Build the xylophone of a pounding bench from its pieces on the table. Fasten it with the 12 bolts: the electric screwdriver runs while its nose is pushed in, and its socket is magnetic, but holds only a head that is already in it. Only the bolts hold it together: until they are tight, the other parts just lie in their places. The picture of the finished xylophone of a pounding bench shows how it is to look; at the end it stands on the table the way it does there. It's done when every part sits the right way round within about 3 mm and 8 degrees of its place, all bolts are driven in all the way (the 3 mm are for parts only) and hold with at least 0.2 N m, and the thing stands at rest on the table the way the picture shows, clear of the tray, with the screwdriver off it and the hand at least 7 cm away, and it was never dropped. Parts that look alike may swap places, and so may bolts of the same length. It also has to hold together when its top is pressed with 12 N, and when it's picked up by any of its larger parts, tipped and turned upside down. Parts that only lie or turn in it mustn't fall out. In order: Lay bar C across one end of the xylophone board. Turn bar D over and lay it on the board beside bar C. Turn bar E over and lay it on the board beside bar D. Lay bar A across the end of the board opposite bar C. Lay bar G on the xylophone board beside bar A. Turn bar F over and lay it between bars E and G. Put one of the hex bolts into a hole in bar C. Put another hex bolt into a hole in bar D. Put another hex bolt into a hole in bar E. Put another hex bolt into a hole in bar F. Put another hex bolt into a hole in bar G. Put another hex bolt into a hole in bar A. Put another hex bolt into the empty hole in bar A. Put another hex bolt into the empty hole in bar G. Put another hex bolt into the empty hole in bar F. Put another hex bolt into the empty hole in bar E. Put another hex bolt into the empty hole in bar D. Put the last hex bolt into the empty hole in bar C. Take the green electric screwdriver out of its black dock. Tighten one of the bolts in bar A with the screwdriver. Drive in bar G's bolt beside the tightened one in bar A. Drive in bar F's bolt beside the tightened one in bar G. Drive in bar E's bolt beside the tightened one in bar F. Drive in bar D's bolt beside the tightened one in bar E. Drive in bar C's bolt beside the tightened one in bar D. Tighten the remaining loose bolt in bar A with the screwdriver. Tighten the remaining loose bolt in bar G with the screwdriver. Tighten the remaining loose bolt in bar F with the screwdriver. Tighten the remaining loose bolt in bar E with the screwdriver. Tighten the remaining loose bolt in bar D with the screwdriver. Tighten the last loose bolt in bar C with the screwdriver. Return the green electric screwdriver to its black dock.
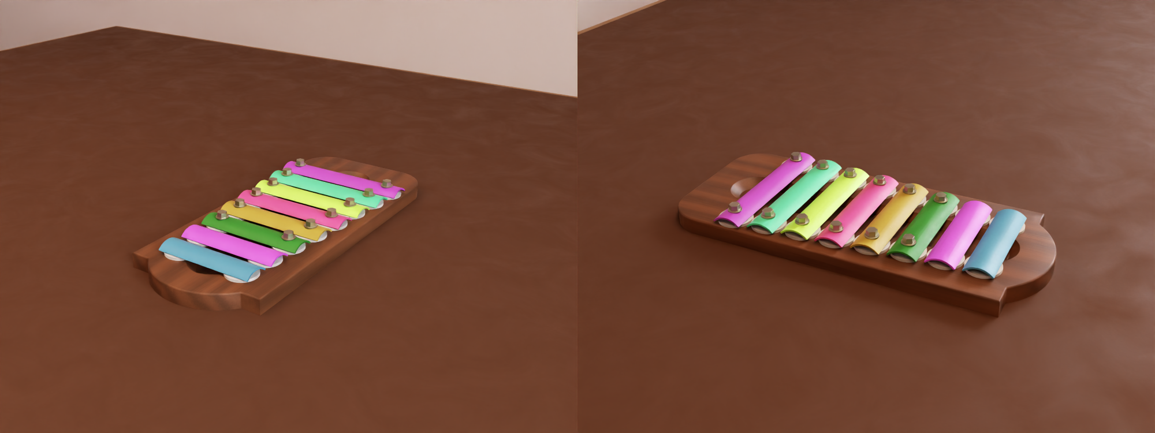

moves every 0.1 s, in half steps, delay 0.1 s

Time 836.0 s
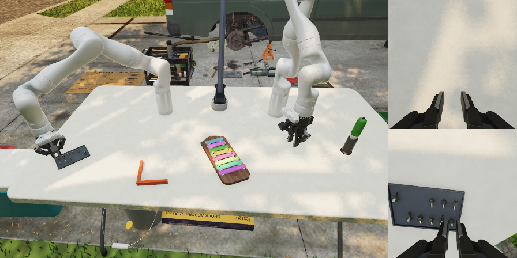C538 R335681444491599509428500431012e399562476 L607667441500600500467500595030e597525489

R500522504500490500500
R499516503500492500500
R499512503
R498506501
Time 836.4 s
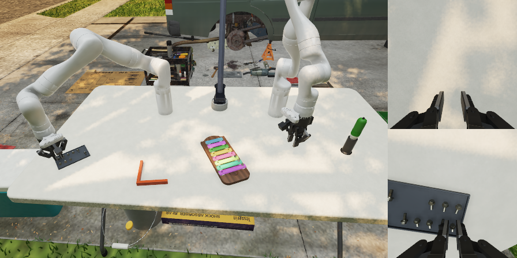C538 R336684445491599508432500426012e398563476 L607667441500600500467500595030e597525489

R502508499
R500506500
R500506500
R500506500
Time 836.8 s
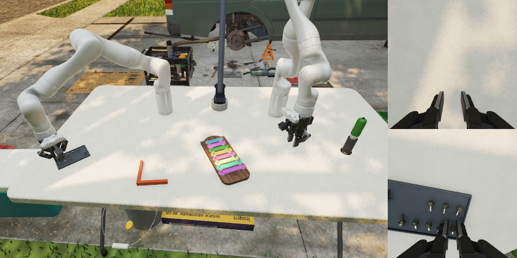C538 R335686445490599509433500426012e398564475 L607667441500600500467500595030e597525489

R500506500
R500506500
R500504500500500500495
hold
